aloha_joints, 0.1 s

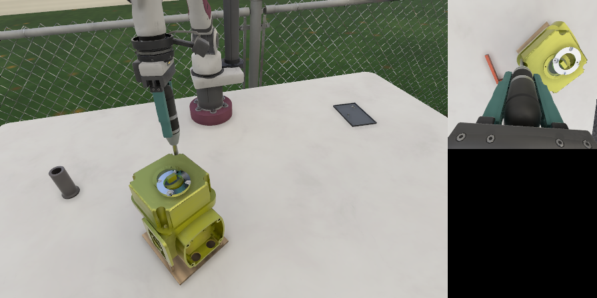R joints 20 24 82 -22 80 63, 424 -150 262, 10 -1 -99, 95 -30 10, 36. Camera 866 -125 561, -74 15 -65, 22 97 -4
[0.351, 0.413, 1.440, -0.381, 1.405, 1.108, 0.44]

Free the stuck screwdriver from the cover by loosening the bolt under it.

[0.349, 0.358, 1.527, -0.329, 1.257, 1.160, 0.00]
